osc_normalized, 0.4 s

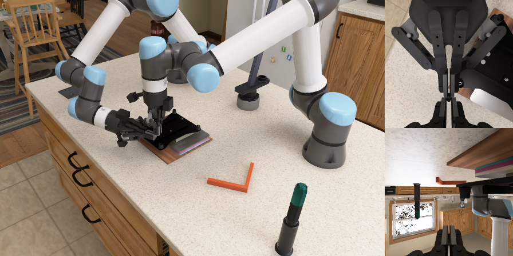R 558 39 113, -50 85 -17, -87 -50 1, 2. L 541 67 148, 0 0 -100, -87 -50 0, 6. Camera 1036 817 761, -54 -62 -57, -76 65 1

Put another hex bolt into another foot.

[0.000, 0.000, 0.000, 0.000, 0.000, 0.000, 0.77, 0.000, 0.000, 0.000, 0.000, 0.000, 0.000, 1.00]
